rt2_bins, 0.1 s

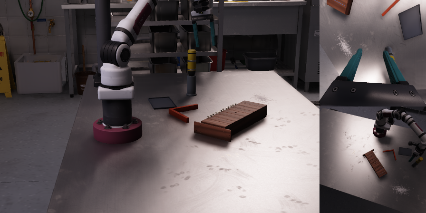R 362 381 248, 13 -5 -99, -93 35 -14, 56. Camera 49 -1636 621, 6 95 -30, 100 -6 -1

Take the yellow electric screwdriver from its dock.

0 123 141 130 145 127 122 75
